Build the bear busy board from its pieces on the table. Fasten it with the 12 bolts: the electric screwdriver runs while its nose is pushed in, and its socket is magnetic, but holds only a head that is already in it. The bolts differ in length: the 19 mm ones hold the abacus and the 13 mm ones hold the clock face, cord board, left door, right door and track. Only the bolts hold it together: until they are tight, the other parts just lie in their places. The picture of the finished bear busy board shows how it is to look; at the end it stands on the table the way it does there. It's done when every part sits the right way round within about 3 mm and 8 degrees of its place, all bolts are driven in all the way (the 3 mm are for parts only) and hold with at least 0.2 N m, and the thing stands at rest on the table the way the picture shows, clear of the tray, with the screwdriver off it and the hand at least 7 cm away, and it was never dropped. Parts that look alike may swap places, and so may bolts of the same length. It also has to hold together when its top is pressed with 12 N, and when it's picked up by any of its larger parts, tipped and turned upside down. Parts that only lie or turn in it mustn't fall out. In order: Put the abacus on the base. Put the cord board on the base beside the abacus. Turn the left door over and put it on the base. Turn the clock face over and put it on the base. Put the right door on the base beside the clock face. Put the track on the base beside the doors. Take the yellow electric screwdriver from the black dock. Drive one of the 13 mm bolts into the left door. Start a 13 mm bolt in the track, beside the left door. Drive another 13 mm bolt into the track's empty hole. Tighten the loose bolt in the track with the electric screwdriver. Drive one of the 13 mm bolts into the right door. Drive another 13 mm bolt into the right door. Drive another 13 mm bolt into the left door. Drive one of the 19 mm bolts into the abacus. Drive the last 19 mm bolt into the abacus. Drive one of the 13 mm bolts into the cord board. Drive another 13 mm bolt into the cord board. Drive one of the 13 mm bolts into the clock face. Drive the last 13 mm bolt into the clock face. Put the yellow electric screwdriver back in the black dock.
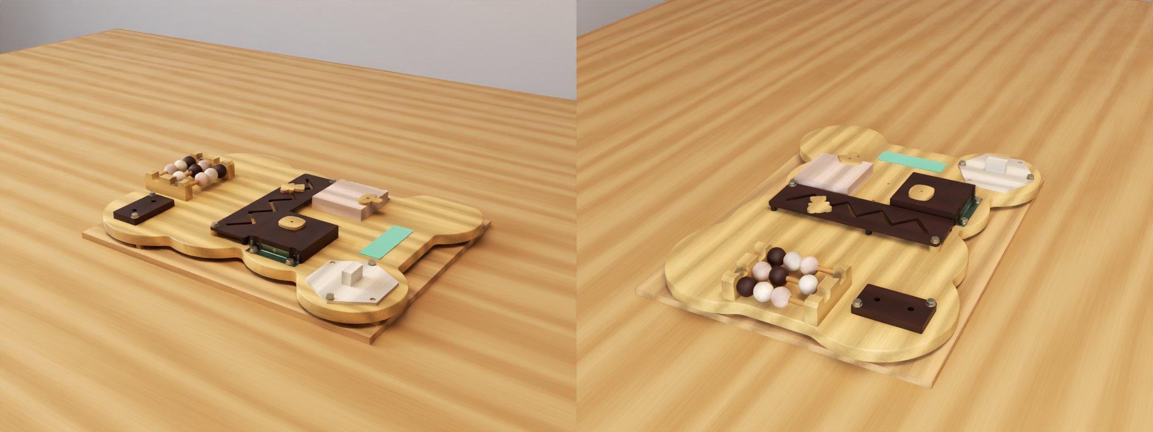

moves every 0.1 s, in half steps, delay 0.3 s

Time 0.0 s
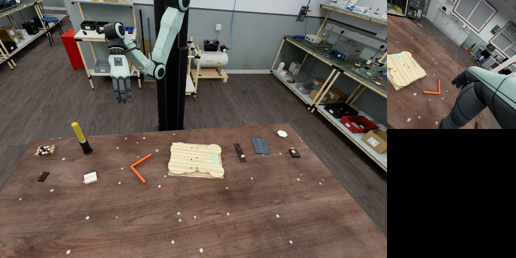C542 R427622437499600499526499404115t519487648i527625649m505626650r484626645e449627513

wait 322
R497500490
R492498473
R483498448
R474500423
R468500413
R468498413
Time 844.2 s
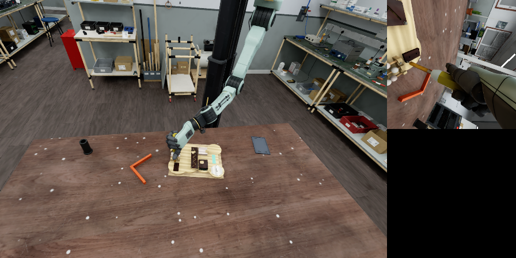C542 R474666398409538513489509401000t580614595i528540584m507538570r484537560e572632493

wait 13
R498500501
hold
hold
hold
R497500499
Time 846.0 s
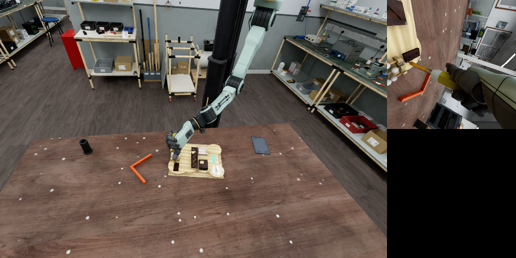C542 R474666398409539513489509401000t580614595i528540584m507538570r484537560e572632493

hold
R497500499
R496500497
hold
R500498500
R505496502
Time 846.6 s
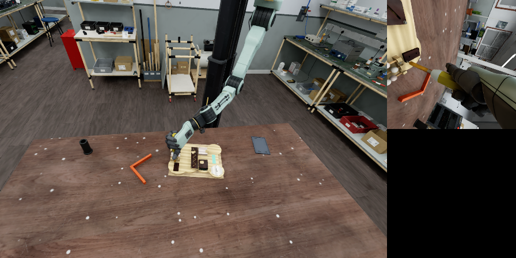C542 R473666397409539513489509401000t580614595i528540584m507538570r484537560e571631492

R506498503
R505500502
hold
hold
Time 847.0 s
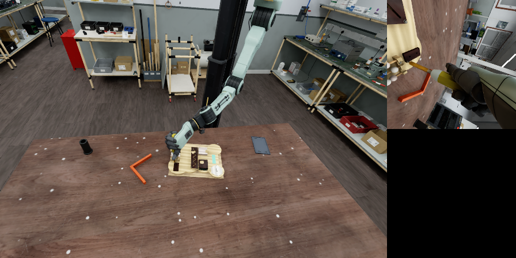C542 R474666398409538513489509401000t580614595i528540584m507538570r484537560e572632493

hold
hold
hold
hold
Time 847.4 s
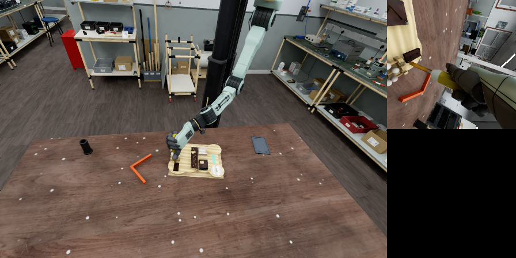C542 R474666398408538513489509401000t580614595i528540584m507538570r484537560e572632493

hold
R500498500
R500500500
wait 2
R500500500
hold
R501500502
hold
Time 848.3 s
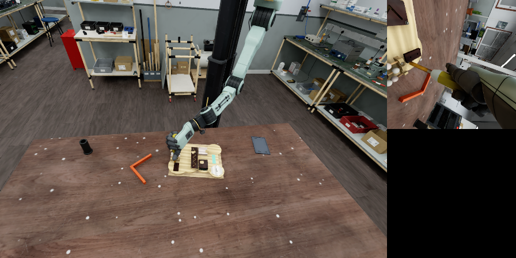C542 R474667398408538513489509401000t580614595i528540584m507538570r484537560e572632493

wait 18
R500498500
R497498499
hold
R503498501
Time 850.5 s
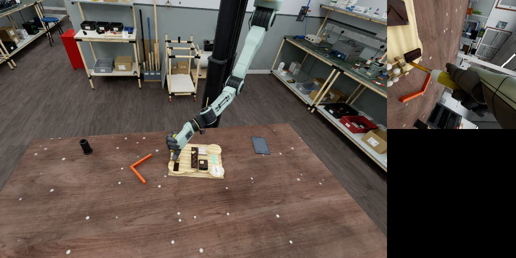C542 R474667398408538513489509401000t580614595i528540584m507538570r484537560e572632493

hold
R500500500
R497500499
R499500498
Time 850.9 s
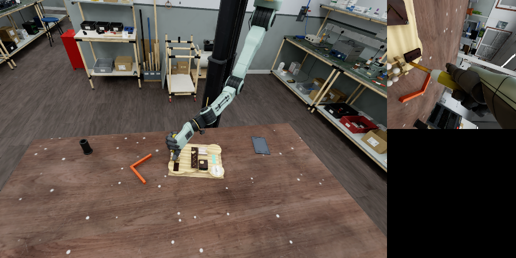C542 R474667398408538513489509401000t580614595i528540584m507538570r484537560e572632493

R504500498
R500500500
R496500500
R496500500
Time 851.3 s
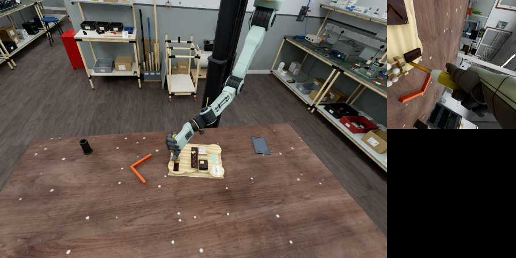C542 R474667397408538513489509401000t580614595i528540584m507538570r484537560e572631492

hold
R502500504
R505500504
hold
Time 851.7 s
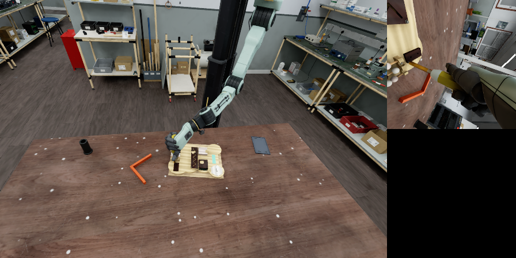C542 R473668397409538513489509401000t580614595i528540584m507538570r484537560e571631492

hold
R502500499
hold
hold
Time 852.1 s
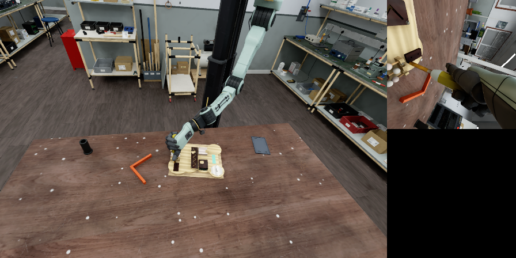C542 R474668397409538513489509401000t580614595i528540584m507538570r484537560e572632493

hold
R498500501
R498502501
R498506501
R498508501
R498510501
R498510501
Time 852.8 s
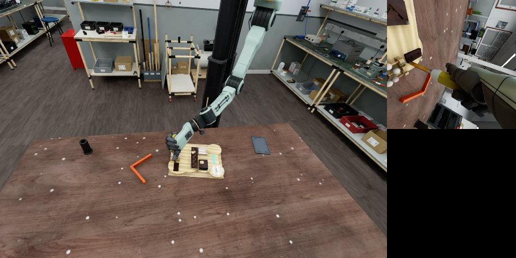C542 R473668397409538513489509401000t580614595i528540584m507538570r484537560e571631492

hold
R499508503
hold
hold
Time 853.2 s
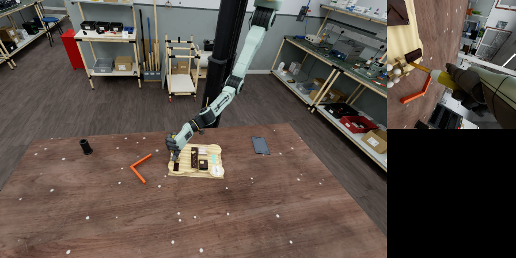C542 R473668397409539513490509401000t580614595i528540584m506538569r484537560e571631492

R501508502
R501510502
hold
R499508503
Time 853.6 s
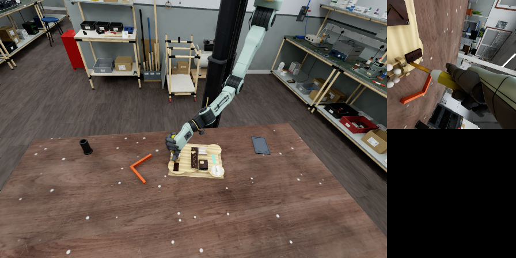C542 R473669397409539513490509401000t580614595i528540584m506538569r484537560e571631492

hold
hold
hold
hold
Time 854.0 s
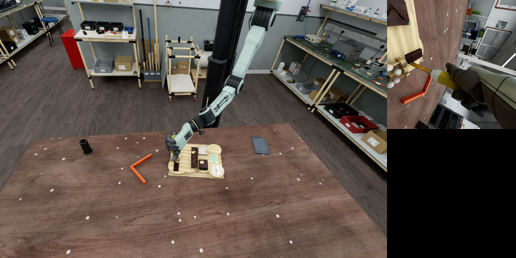C542 R473669397409540513490509401000t580614595i528540584m506538569r484537560e571631492

hold
R501508502
hold
hold
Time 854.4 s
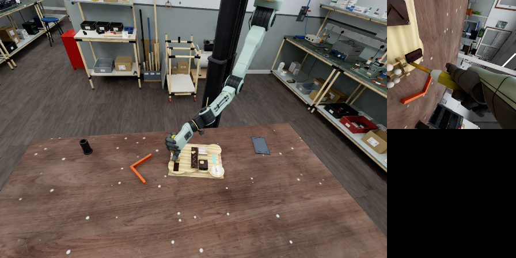C542 R473669398409540513490509401000t580614595i528540584m506538569r484537560e571631492

R499510503
hold
hold
hold
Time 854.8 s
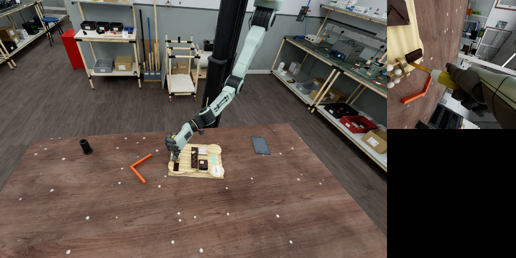C542 R473669397409539513490509401000t580614595i528540584m506538569r484537560e571631492

R501508502
hold
hold
R501510502
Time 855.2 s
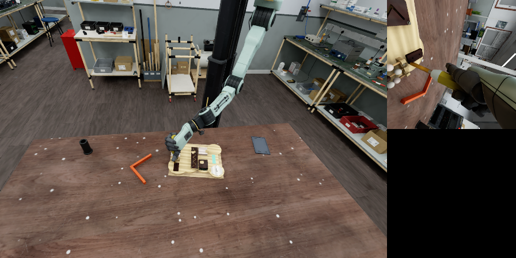C542 R473669398409540513490509401000t580614595i528540584m506538569r484537560e571631492

hold
hold
hold
hold
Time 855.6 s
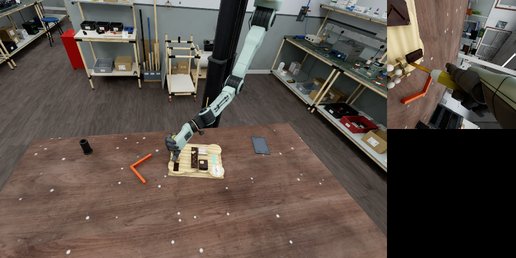C542 R473669397409539513490509401000t580614595i528540584m506538569r484537560e571631492

hold
R499508503
hold
hold
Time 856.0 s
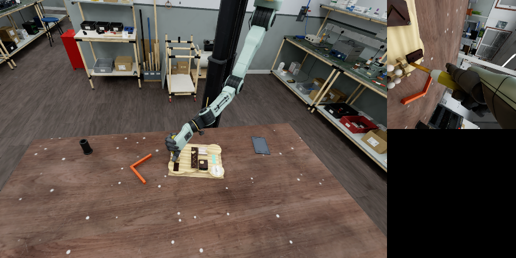C542 R473670397409539513490509401000t580614595i528540584m506538569r484537560e571631492

hold
R499508503
hold
hold
